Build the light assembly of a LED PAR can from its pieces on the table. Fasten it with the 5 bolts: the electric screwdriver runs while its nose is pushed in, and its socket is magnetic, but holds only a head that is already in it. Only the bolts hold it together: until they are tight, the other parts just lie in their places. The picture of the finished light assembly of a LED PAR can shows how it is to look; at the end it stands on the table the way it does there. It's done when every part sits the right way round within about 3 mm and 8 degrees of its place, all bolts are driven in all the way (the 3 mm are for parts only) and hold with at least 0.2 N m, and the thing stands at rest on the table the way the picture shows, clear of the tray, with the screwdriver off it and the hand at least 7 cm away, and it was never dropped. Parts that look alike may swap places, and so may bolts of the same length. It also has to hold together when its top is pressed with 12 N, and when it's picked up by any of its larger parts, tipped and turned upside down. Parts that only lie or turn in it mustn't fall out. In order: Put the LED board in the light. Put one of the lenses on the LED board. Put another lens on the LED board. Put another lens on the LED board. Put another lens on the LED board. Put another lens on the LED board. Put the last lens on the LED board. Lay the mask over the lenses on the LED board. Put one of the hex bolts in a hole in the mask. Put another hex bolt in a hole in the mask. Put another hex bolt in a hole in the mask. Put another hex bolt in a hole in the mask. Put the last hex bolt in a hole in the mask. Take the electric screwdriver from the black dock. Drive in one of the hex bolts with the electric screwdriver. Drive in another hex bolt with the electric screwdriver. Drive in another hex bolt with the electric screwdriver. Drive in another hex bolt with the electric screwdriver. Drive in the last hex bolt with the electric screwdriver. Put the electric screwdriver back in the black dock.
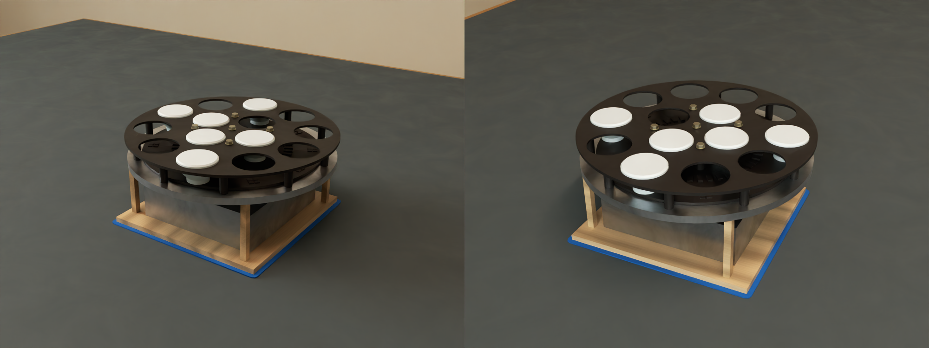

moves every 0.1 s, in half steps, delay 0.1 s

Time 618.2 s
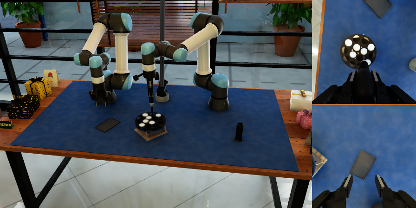C529 R403734667500600499402500519052 L481714659501600502493498600034

hold
hold
hold
L500510500
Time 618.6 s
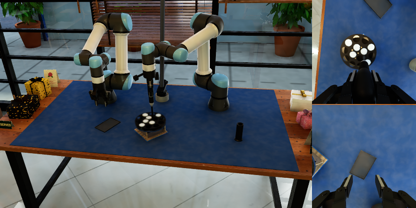C529 R403734667500600499402500519052 L481714659501600502492498600034

hold
L500508500
hold
hold
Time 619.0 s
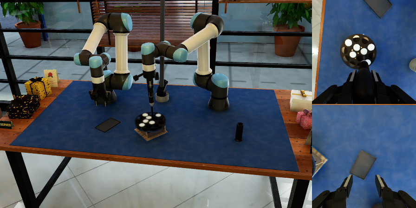C529 R403734667500600499402500519052 L481714659501600502493498600034

hold
hold
L500510500
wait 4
L500498500
L500480500
L495472487
L485472465
L482484460
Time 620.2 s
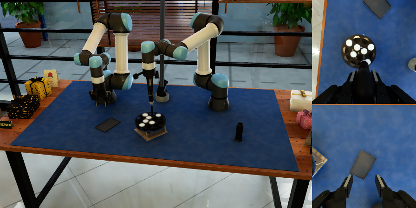C529 R403734666500600499402500519052 L480709657500600501493499600034

L486500471
L493504483
L498502492
L499498498
